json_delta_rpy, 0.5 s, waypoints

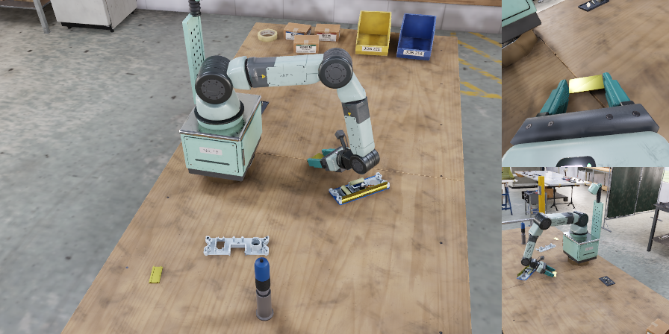R 311 96 19, -74 48 -47, 54 84 0, 64. Camera 523 -1309 1183, -24 72 -65, 96 27 -5

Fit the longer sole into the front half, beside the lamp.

{"arm": {"position": {"x": 12.1, "y": -10.0, "z": 25.5}, "rotation": {"roll": -5.8, "pitch": -7.0, "yaw": -1.2}, "grip": 0.58}}
